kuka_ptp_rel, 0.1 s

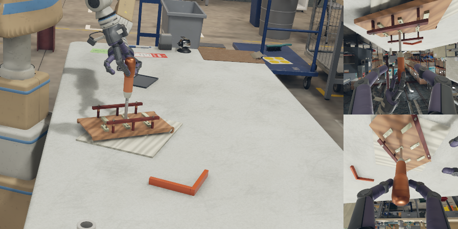R joints 111 20 -117 104 -59 -13 75, 487 -162 220, 44 7 -89, -13 99 1, 29, tips 0 -23 145, 0 23 145. L joints 69 25 -117 98 20 -14 -21, 433 -49 174, 43 -85 -31, 89 45 0, 60, tips 0 38 146, 0 -38 147. Torso joints 533. Base. Camera 1030 -1779 739, -22 91 -36, 96 27 9

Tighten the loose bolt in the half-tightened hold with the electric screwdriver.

R: PTP_REL {A1 0.13, A2 -0.02, A3 0.10, A4 -0.03, A5 -0.12, A6 0.15, A7 0.02}
R: GRIP(14.0)
L: GRIP(60.1)
